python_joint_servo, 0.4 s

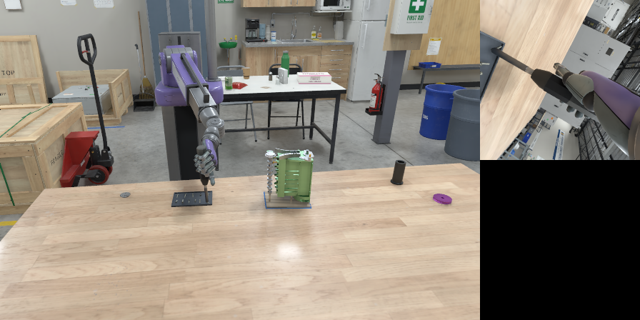R joints -17 73 131 -84 -32 12, 801 86 146, 54 -78 -32, 80 59 -8, 0, tips 65 96 79, 22 47 91, 5 38 85, -11 35 81, -28 42 77. Torso joints 679. Base. Camera 1829 171 659, -91 7 -42, 8 100 -1
arm.servo_j([-0.300, 1.266, 0.131, -1.467, -0.556, 0.212])
arm.gripper.move(0.000)
arm.move_thumb(0.065, 0.096, 0.079)
arm.move_index(0.022, 0.047, 0.091)
arm.move_middle(0.005, 0.038, 0.085)
arm.move_ring(-0.011, 0.035, 0.081)
arm.move_little(-0.028, 0.042, 0.077)
torso.move(0.679)
base.move(0.000, 0.000, 0.000)

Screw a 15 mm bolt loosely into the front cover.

arm.servo_j([-0.303, 1.283, 0.128, -1.430, -0.573, 0.193])
arm.move_thumb(0.064, 0.095, 0.080)
arm.move_index(0.022, 0.045, 0.087)
arm.move_middle(0.005, 0.036, 0.080)
arm.move_ring(-0.011, 0.034, 0.077)
arm.move_little(-0.028, 0.042, 0.075)
